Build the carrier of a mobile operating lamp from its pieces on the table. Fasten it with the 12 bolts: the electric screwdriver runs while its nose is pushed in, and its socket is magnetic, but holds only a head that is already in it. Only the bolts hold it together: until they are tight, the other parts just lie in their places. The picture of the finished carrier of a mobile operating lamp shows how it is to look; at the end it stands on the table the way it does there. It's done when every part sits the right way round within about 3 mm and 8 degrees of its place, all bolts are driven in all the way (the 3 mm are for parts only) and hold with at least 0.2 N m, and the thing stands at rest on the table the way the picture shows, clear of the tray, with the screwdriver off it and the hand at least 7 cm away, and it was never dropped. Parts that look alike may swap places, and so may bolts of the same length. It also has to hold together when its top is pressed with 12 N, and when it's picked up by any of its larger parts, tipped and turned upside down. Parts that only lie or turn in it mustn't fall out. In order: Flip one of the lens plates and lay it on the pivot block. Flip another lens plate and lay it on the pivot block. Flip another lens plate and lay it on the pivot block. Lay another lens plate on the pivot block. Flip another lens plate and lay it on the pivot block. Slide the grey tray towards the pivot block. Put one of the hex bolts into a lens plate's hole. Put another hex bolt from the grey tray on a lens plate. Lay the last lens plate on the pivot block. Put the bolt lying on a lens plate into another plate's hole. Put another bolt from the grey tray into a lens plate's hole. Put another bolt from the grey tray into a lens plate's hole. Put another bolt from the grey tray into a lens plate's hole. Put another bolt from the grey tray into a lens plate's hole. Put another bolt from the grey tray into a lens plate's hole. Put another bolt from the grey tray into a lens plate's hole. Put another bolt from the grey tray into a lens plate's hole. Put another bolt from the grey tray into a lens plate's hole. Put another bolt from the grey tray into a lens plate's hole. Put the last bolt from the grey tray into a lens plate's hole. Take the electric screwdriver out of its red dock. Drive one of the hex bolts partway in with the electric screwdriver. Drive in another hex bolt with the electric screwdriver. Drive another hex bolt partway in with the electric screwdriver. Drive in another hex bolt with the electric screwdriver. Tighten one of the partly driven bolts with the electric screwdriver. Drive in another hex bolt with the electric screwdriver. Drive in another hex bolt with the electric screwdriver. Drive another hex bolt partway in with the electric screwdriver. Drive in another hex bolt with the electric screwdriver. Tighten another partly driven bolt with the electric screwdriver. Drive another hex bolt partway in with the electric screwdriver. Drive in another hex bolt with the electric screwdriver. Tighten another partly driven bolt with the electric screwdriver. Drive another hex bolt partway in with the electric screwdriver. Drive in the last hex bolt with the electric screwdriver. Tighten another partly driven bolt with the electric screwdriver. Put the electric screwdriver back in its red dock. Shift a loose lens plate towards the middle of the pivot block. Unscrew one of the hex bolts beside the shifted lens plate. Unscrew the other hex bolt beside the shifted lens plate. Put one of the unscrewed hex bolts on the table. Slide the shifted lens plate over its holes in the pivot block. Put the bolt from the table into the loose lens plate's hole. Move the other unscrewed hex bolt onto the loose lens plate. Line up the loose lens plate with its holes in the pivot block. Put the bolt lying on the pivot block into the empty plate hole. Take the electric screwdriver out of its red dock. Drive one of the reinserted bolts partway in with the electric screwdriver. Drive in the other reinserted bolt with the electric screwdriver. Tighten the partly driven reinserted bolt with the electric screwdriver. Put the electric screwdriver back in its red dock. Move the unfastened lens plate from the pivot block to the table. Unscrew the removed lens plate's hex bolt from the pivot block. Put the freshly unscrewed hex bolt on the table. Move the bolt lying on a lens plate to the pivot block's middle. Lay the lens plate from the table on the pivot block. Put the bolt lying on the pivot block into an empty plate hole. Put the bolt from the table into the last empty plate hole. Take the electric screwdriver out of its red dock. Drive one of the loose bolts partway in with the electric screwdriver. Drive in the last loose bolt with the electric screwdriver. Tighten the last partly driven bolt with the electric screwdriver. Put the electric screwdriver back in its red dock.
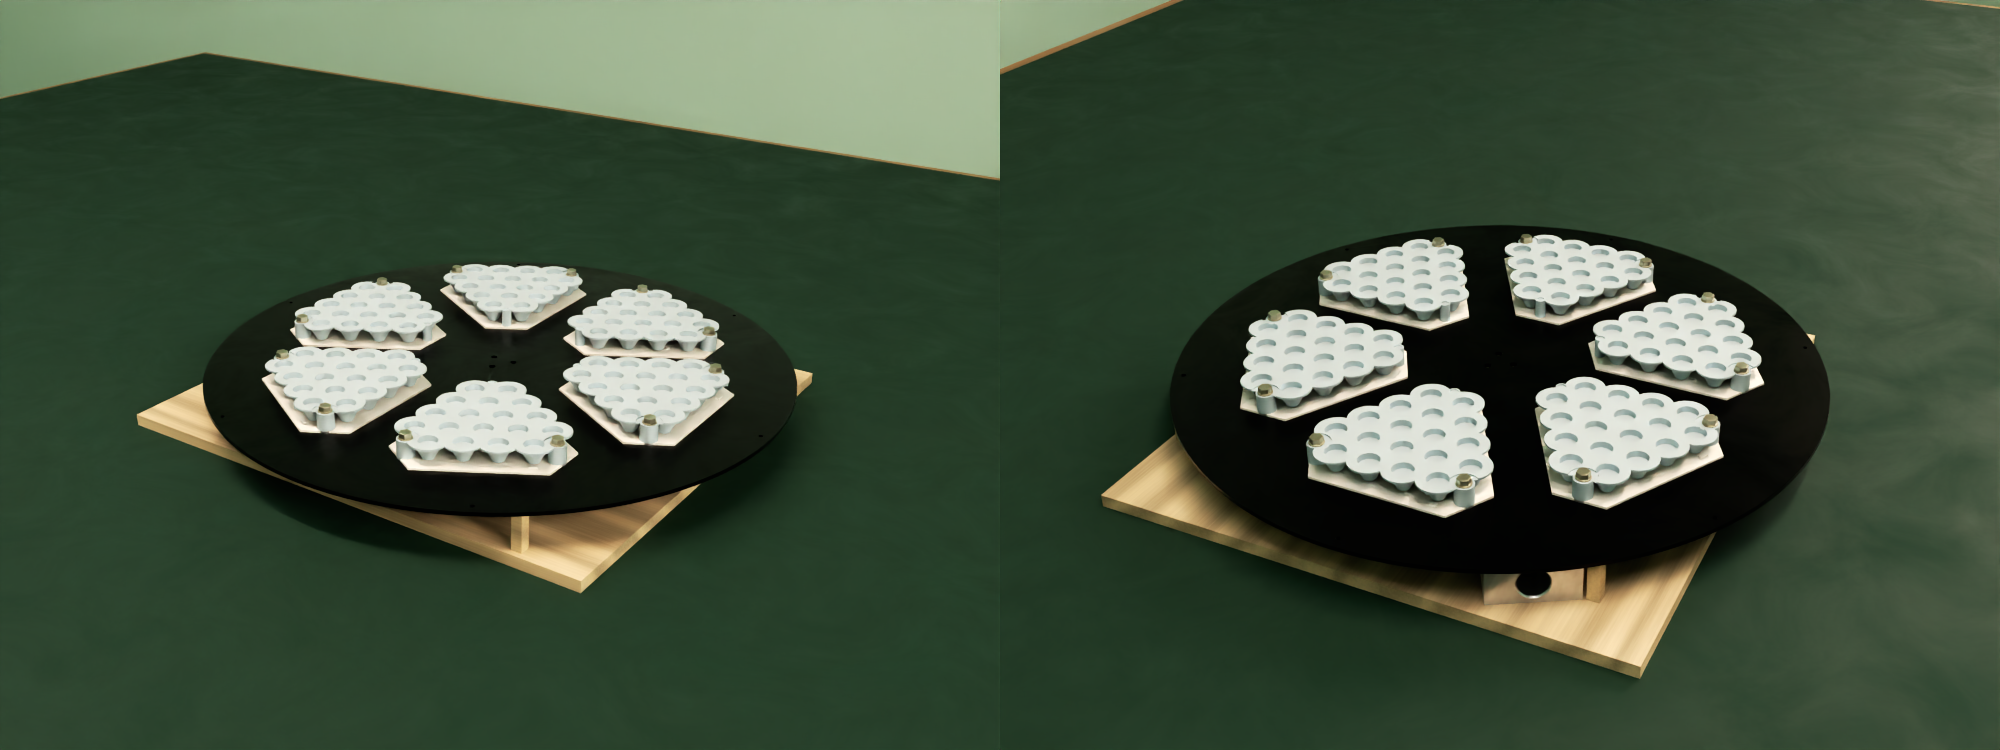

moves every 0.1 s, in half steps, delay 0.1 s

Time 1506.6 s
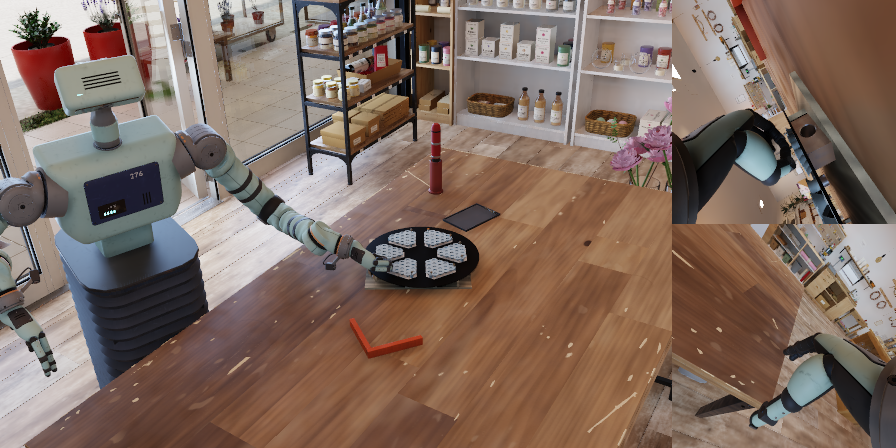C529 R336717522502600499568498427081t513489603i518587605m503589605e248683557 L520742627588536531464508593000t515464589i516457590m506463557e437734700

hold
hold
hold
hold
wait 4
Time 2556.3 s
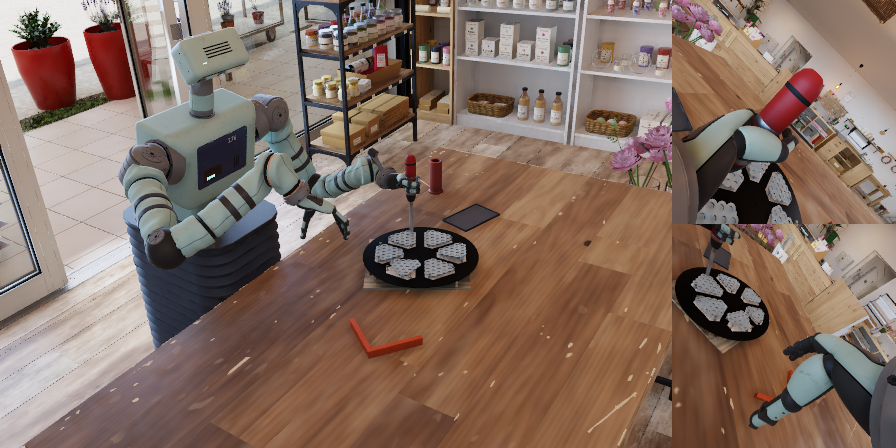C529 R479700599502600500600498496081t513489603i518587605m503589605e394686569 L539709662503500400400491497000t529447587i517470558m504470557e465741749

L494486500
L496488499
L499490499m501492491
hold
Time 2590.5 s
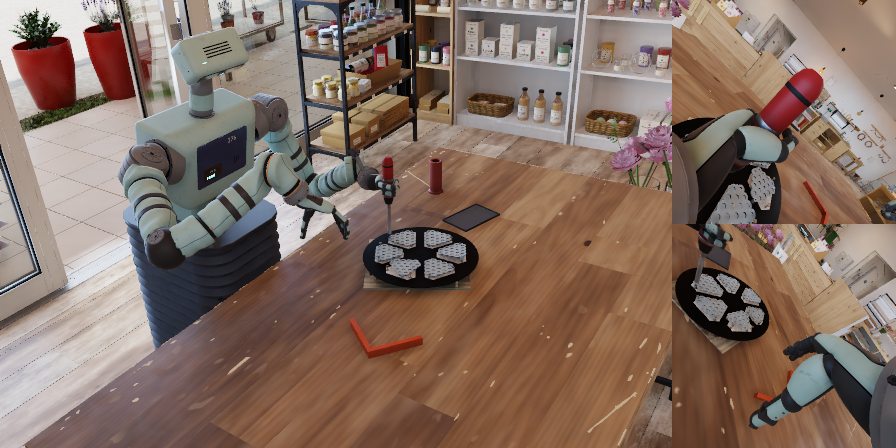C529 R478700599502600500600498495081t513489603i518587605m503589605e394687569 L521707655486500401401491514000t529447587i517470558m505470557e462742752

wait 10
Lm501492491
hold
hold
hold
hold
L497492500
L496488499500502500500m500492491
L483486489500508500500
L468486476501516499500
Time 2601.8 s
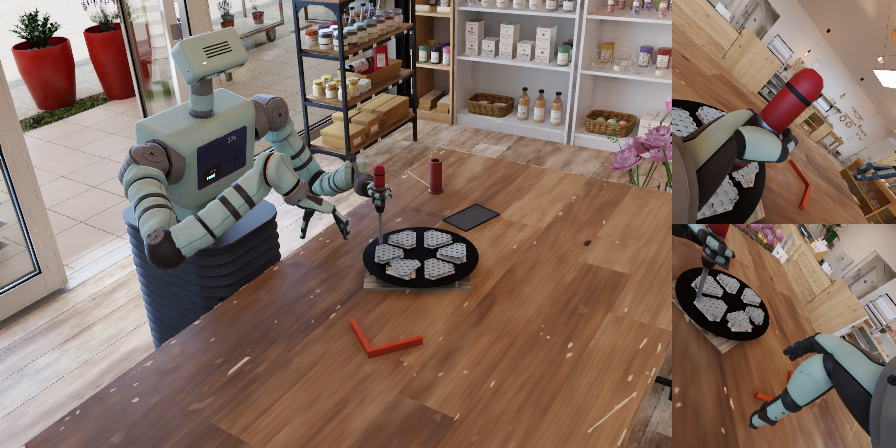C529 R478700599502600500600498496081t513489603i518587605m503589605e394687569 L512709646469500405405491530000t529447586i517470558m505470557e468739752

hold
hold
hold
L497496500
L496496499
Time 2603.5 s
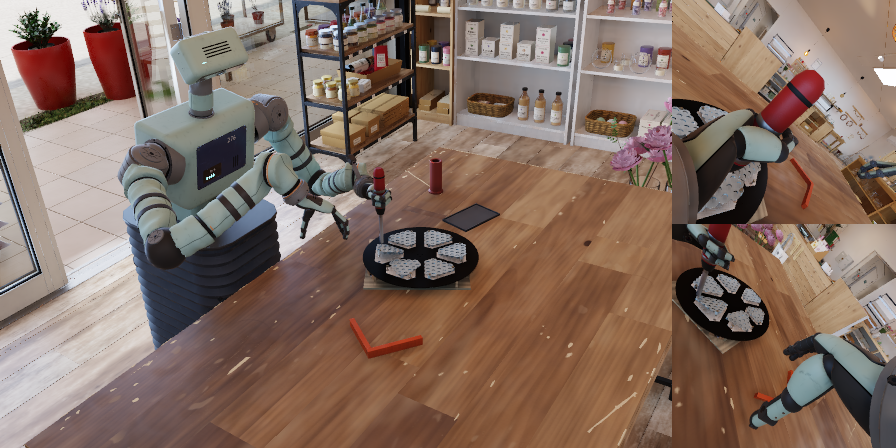C529 R478700599502600500600498495081t513489603i518587605m503589605e394687569 L513710646469501405405492530000t529447586i517470558m505470557e468739752

L494502500
hold
L497502500
hold
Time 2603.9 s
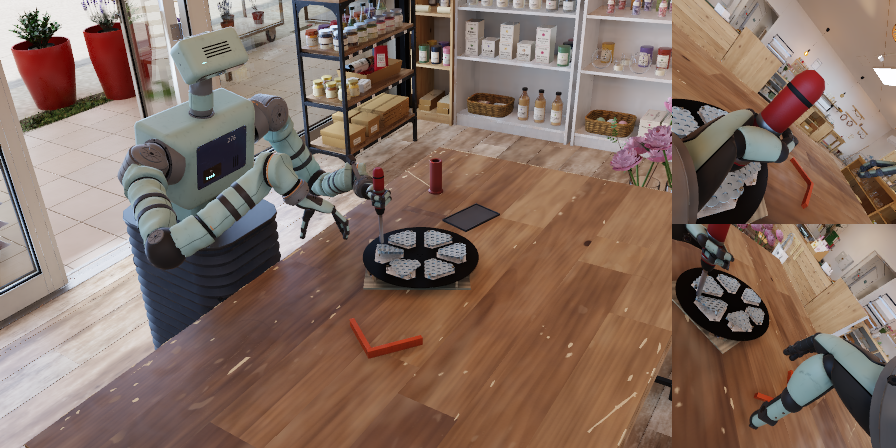C529 R478700599502600500600498496081t513489603i518587605m503589605e394687569 L512710646469502405405492530000t529447586i517470558m505470557e468739752

L499504499m500491492
hold
hold
L496504499
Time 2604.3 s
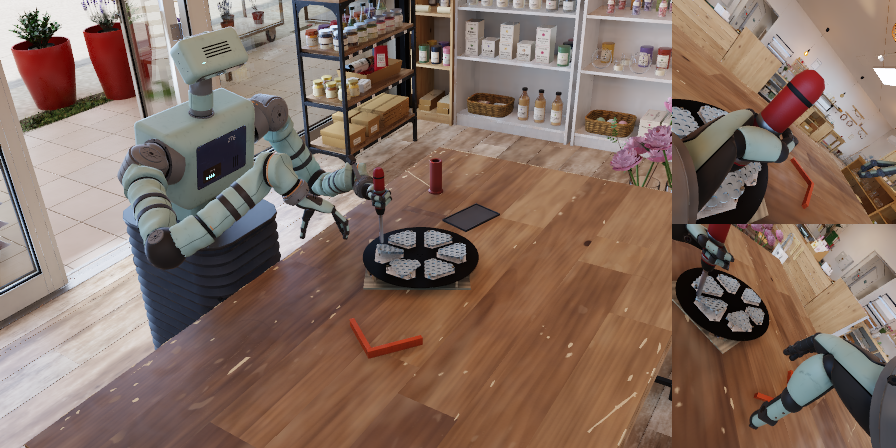C529 R478700599502600500600498495081t513489603i518587605m503589605e394687569 L512710646469502405405492530000t529447586i517470558m505470557e468739752

hold
hold
hold
Lm500492491
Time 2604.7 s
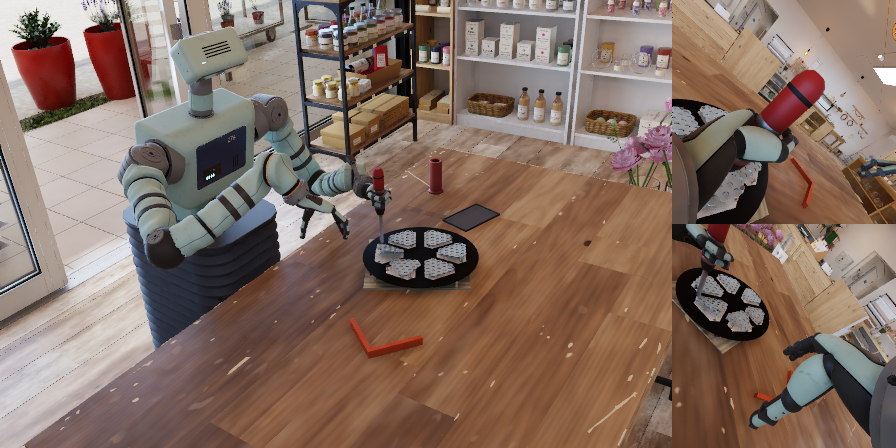C529 R478700599502600500600498495081t513489603i518587605m503589605e394687569 L512710646469502405405492530000t529447586i517470558m505470557e468739752

hold
hold
hold
hold
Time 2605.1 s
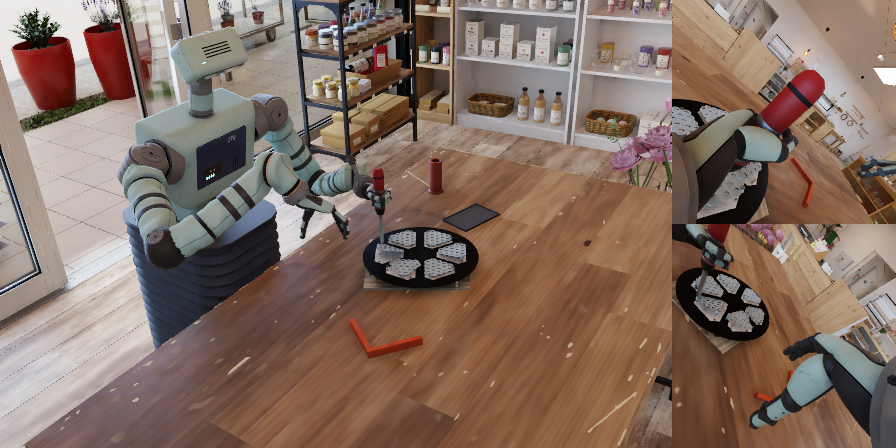C529 R478700599502600500600498496081t513489603i518587605m503589605e394687569 L512710646469502405405492530000t529447586i517470558m504470557e468739752

L497506500
hold
L499506499
hold
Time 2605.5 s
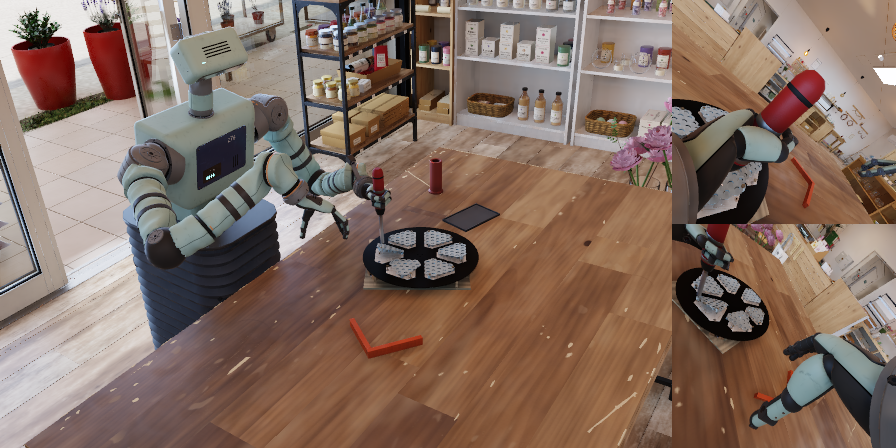C529 R478700599502600500600498495081t513489603i518587605m503589605e394687569 L512711646469502405405492530000t529447586i517470558m504470557e468739752

hold
L497504497
hold
hold
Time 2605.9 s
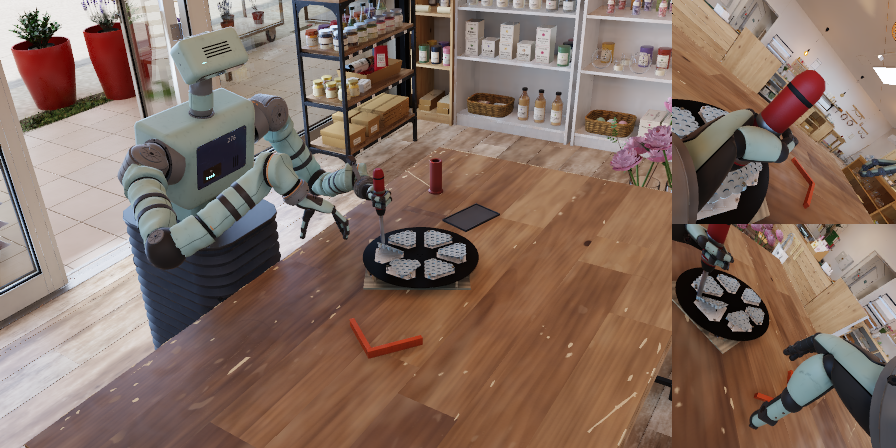C529 R478700599502600500600498496081t513489603i518587605m503589605e394687569 L513711646469502405405492530000t529447586i517470558m504470557e468739752

L496502499
L496500499
L496494499496500504500
L496490499
L496490499
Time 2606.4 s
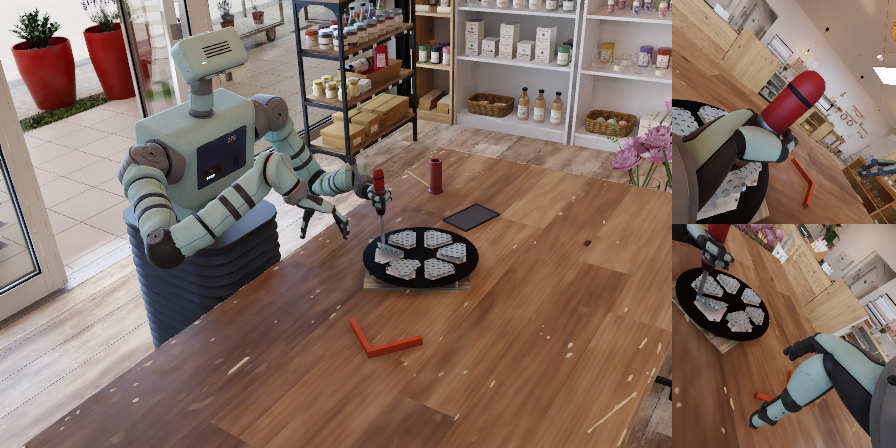C529 R478700599502600500600498495081t513489603i518587605m503589605e394687569 L512710646469502405405492531000t529447586i516470558m504470557e469739752

L496488499
L494484500497500503500
L496484501
L497486500m501492491
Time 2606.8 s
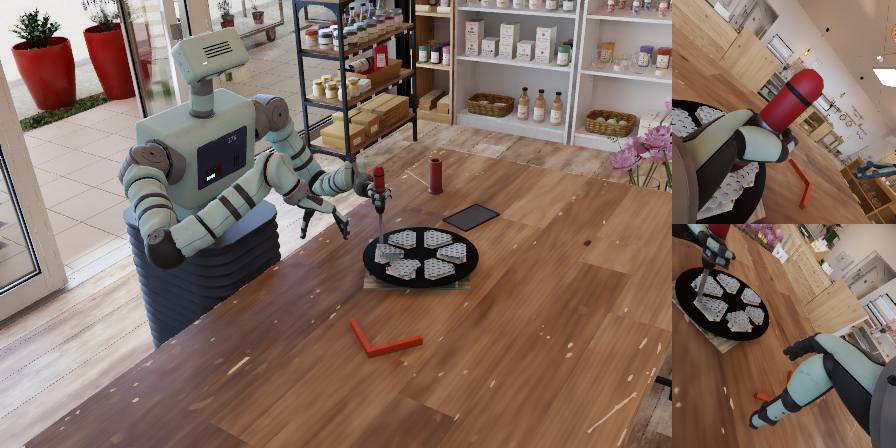C529 R478700598502600500600498495081t513489603i518587605m503589605e394686569 L512708646469501405405491531000t529447586i517470558m504470557e469739751

L497490500
L499494501
hold
hold
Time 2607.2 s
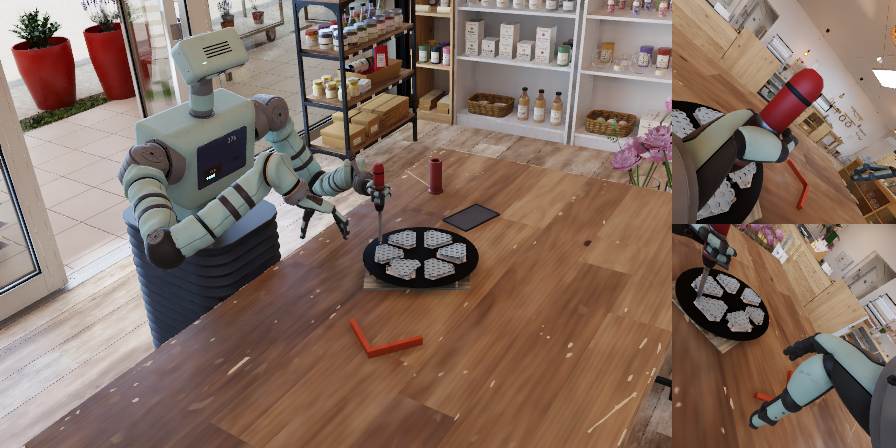C529 R478700599502600500600498495081t513489603i518587605m503589605e394686569 L512707646469500405405491531000t529447586i517470558m505470557e469739751

hold
hold
hold
hold
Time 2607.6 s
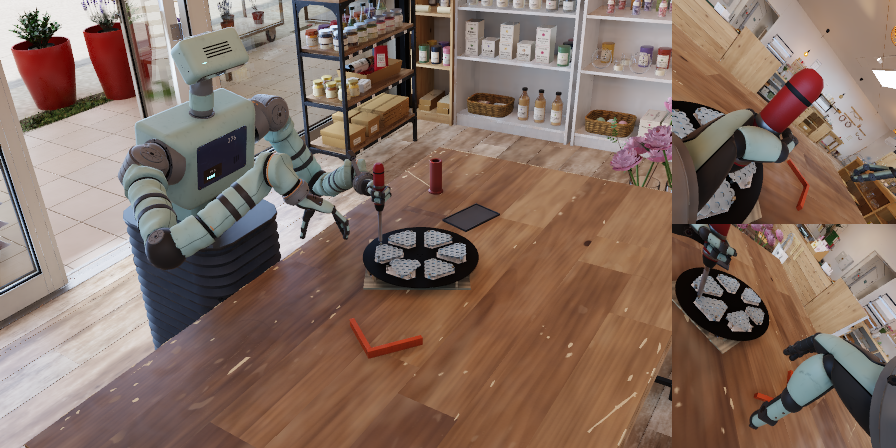C529 R478700599502600500600498495081t513489603i518587605m503589605e394686569 L512707646469500405405491531000t529447586i517470558m505470557e469739751

Lm500492491
hold
hold
hold
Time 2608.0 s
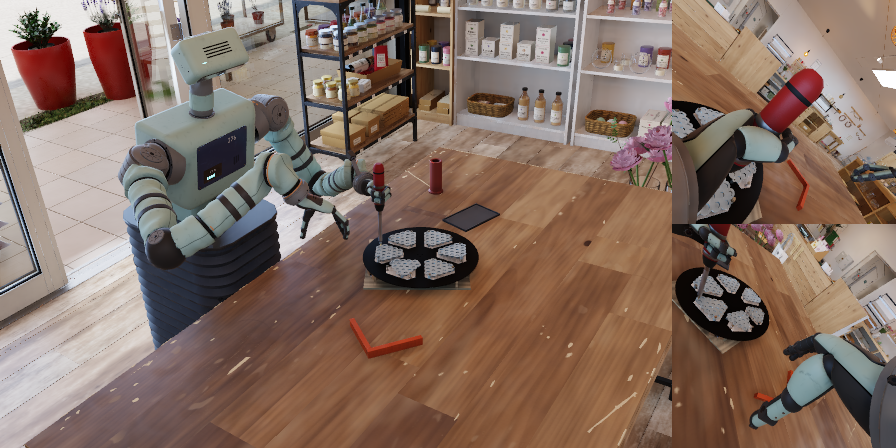C529 R478700599502600500600498495081t513489603i518587605m503589605e394686569 L512707646469500405405491531000t529447586i517470558m505470557e469739751

hold
hold
hold
hold
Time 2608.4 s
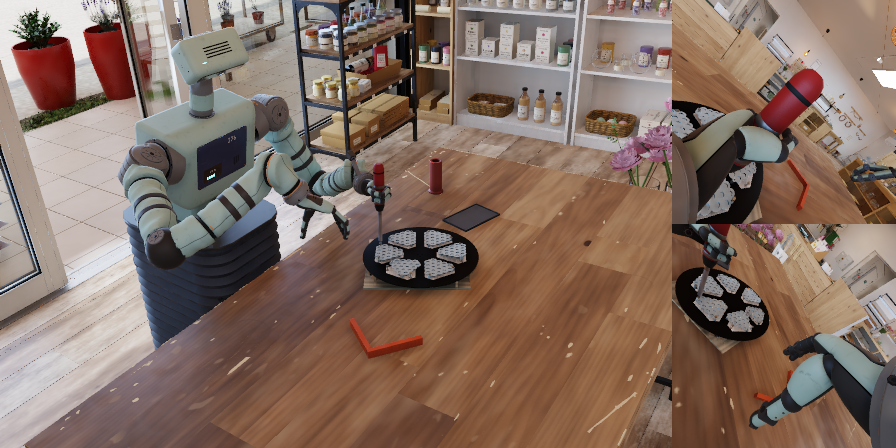C529 R478700599502600500600498496081t513489603i518587605m503589605e394686569 L512707646469500405405491531000t529447586i517470558m505470557e469739751

hold
hold
hold
hold
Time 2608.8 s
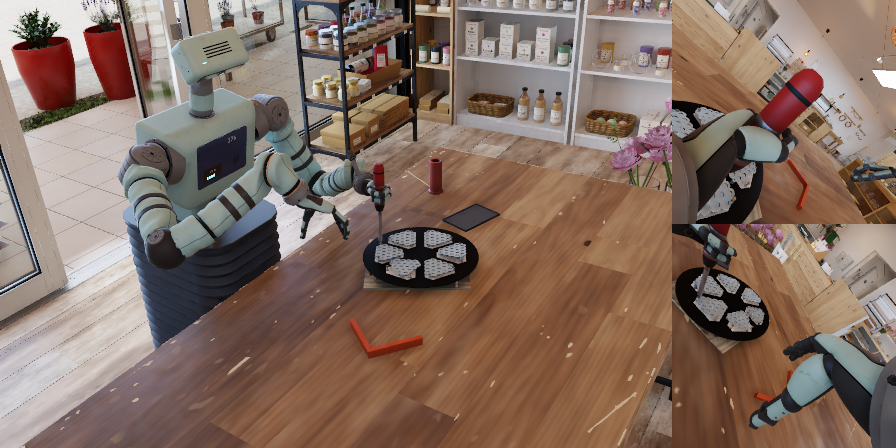C529 R478700599502600500600498495081t513489603i518587605m503589605e394687569 L512707646469500405405491531000t529447586i517470558m505470557e469739751

hold
hold
Lm500492490
hold
hold
hold
hold
hold
Lm500492491
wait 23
Lm501492491
hold
hold
hold
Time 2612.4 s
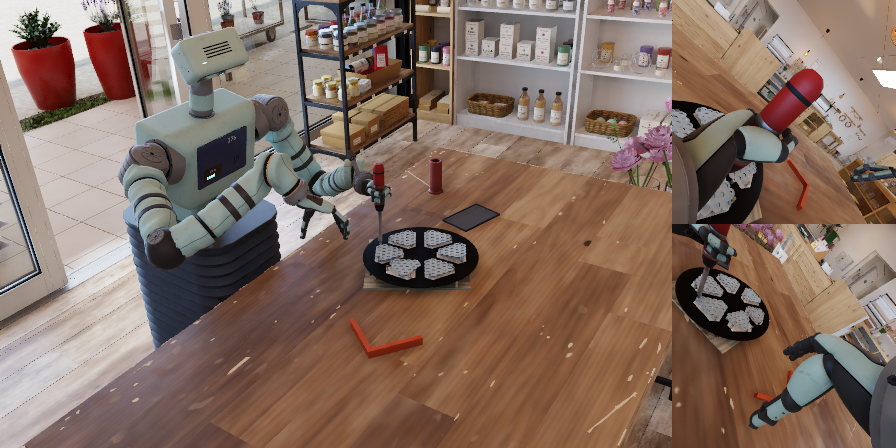C529 R478700599502600500600498495081t513489603i518587605m503589605e394687569 L512707646469500405405491531000t529447586i517470558m505470557e469739751

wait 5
Lm500491492
hold
hold
hold
Lm500492491
hold
hold
hold
L499492501
L499488501
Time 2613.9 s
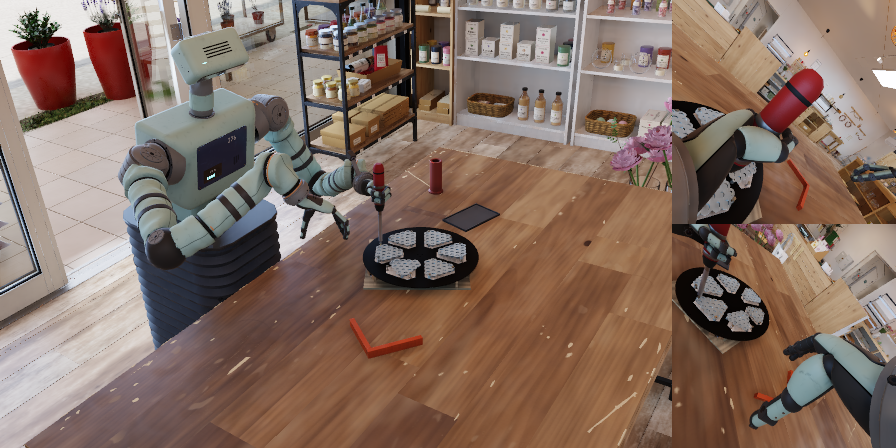C529 R478700599502600500600498495081t513489603i518587605m503589605e394687569 L512707646469500405405491531000t529447586i517470558m505470558e469739751

L499486501
L497486500
L497492500
L497498500
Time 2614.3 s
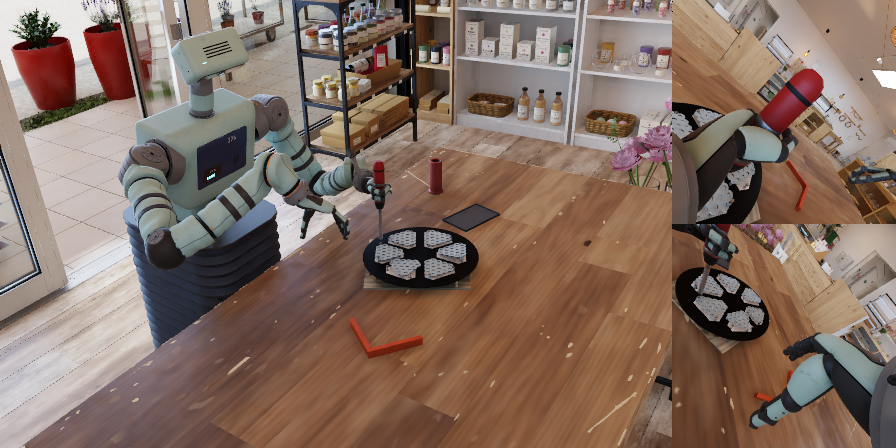C529 R478700599502600500600498496081t513489603i518587605m503589605e394687569 L512705646469500405405491531000t529447586i517470558m505470558e470739750

hold
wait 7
Lm500492490
hold
hold
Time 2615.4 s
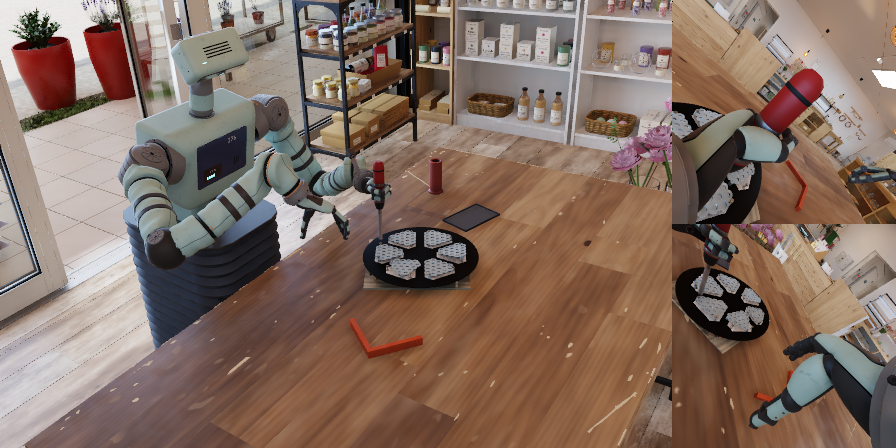C529 R478700599502600500600498496081t513489603i518587605m503589605e394687569 L512705646469500405405491531000t529447586i517470558m504470557e470739750

hold
hold
hold
hold
hold
hold
hold
hold
hold
hold
Lm500492491
hold
hold
hold
Lm501492491
hold
hold
hold
hold
hold
hold
hold
hold
hold
Li501492489m500492491
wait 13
L497498503
L497500503
L499502501
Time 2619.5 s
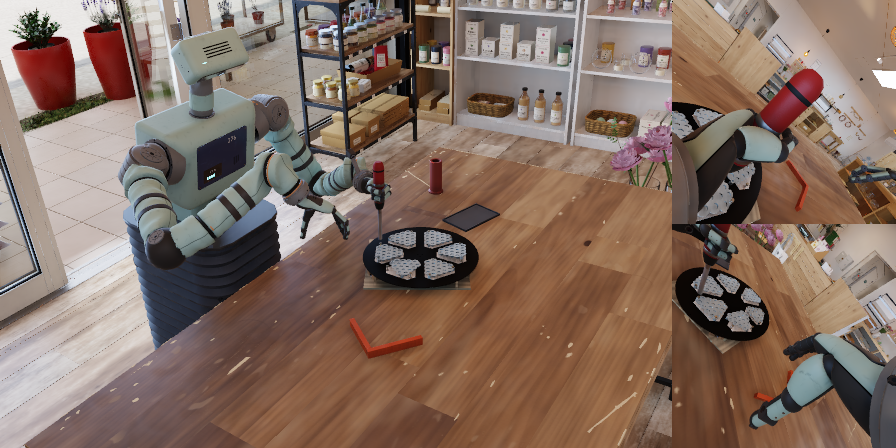C529 R478700599502600500600498496081t513489603i518587605m503589605e394687569 L512706646469500405405491531000t529447586i516470558m505470557e469739750

L499504501
L497504503m500491492
L497504503
L499504501
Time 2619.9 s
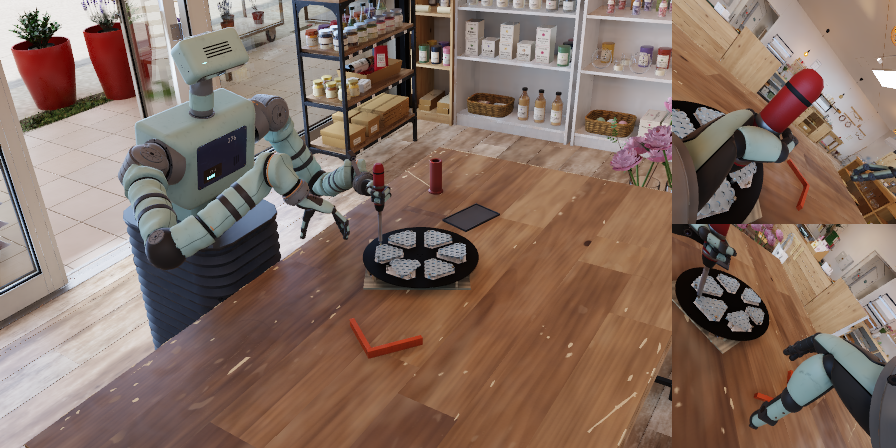C529 R478700599502600500600498495081t513489603i518587605m503589605e394687569 L512707646469500405405491531000t529447586i516470558m505470558e469739751

L499504501
L499502501m500492491
L497500500
L499496501
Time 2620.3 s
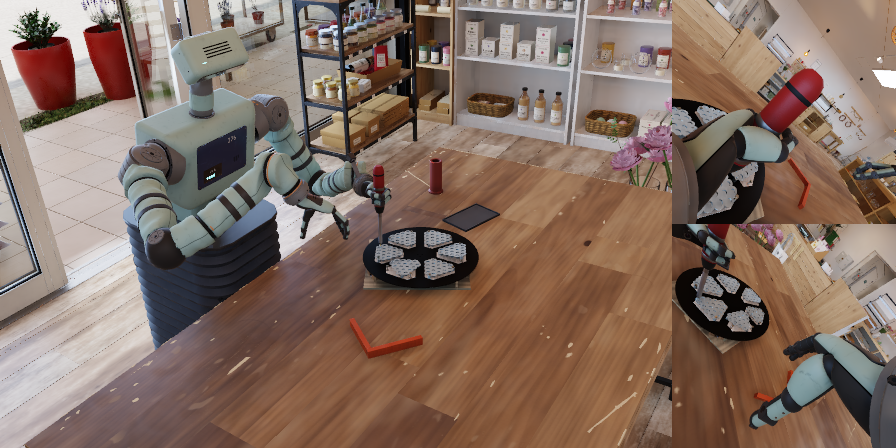C529 R478700599502600500600498495081t513489603i518587605m503589605e394686569 L512709646469500405405491531000t529447586i516470558m504470558e468739751

hold
hold
hold
L497496500
